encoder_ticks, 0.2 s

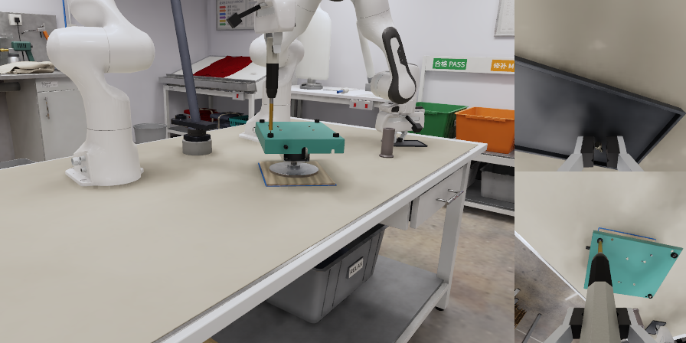R joints -17 -35 45 141 29 65 -45, 413 -121 348, 4 6 -100, -83 56 0, 28. L joints 1 32 -29 137 37 20 91, 452 627 18, -5 3 -100, -49 -87 0, 11. Camera 1067 -962 345, -61 74 -28, 77 64 2
1858,1653,2558,3648,2378,2782,1532,28,2063,2411,1724,3603,2466,2280,3087,11

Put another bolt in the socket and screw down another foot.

1858,1652,2558,3647,2377,2783,1532,0,2076,2397,1706,3610,2454,2289,3099,11
